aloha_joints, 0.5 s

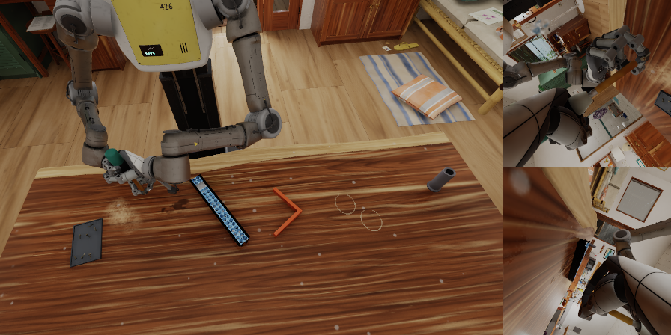R joints -13 30 -18 126 80 -37 -136, 484 -134 87, 91 34 -22, -34 94 3, 0, tips 19 45 123, 20 56 123, 7 47 72, -11 45 64. L joints 36 16 -42 105 97 -52 -139, 512 -201 234, 38 -92 -10, 92 38 8, 0, tips 22 -63 116, 21 -40 74, 6 -39 73, -10 -35 68. Torso joints 765. Base. Camera 954 203 869, -56 4 -83, 11 99 -2
[0.634, 0.272, -0.731, 1.839, 1.689, -0.911, -2.434, 0.00, 0.022, -0.063, 0.116, 0.021, -0.040, 0.074, 0.006, -0.039, 0.073, -0.010, -0.035, 0.068, -0.222, 0.516, -0.319, 2.197, 1.390, -0.642, -2.374, 0.00, 0.019, 0.045, 0.123, 0.020, 0.056, 0.123, 0.007, 0.047, 0.072, -0.011, 0.045, 0.064, 0.765, 0.000, 0.000, 0.000]

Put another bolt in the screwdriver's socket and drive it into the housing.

[0.622, 0.255, -0.679, 1.766, 1.791, -0.944, -2.479, 0.00, 0.024, -0.071, 0.111, 0.022, -0.047, 0.060, 0.005, -0.050, 0.063, -0.011, -0.044, 0.058, -0.222, 0.516, -0.320, 2.197, 1.391, -0.641, -2.375, 0.00, 0.021, 0.050, 0.121, 0.021, 0.052, 0.121, 0.007, 0.047, 0.072, -0.010, 0.044, 0.065, 0.765, 0.000, 0.000, 0.000]
